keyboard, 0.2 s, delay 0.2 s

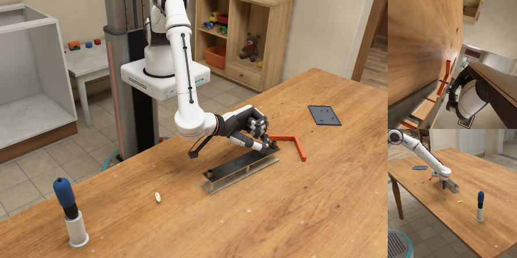R 255 650 906, 88 39 -26, 28 0 96, 0, tips 25 57 155, 27 74 157, 9 64 89, -14 61 79, -31 59 72. Base. Camera 717, 1 55 84, 100 -1 0

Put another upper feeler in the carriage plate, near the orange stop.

> a2 k1 l1
